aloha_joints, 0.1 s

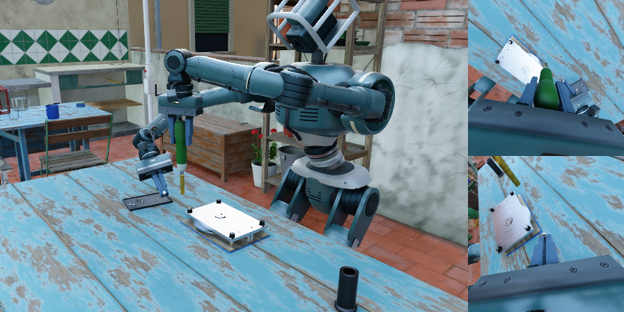R joints 64 58 -81 89 -54 50 -58, 499 -190 78, 13 76 -63, 92 -33 -21, 3. L joints 102 -4 -84 56 -84 101 -90, 514 -59 275, 1 0 -100, 50 -87 0, 34. Torso joints 347. Base. Camera 1112 856 567, -62 -72 -30, -76 65 1
[1.772, -0.071, -1.465, 0.969, -1.464, 1.757, -1.564, 0.31, 1.117, 1.016, -1.418, 1.549, -0.937, 0.876, -1.011, 0.03, 0.347, 0.000, 0.000, 0.000]

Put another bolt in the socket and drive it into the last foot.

[1.776, -0.080, -1.467, 0.940, -1.469, 1.757, -1.585, 0.00, 0.889, 0.911, -1.212, 1.474, -0.665, 0.835, -1.445, 0.00, 0.347, 0.000, 0.000, 0.000]
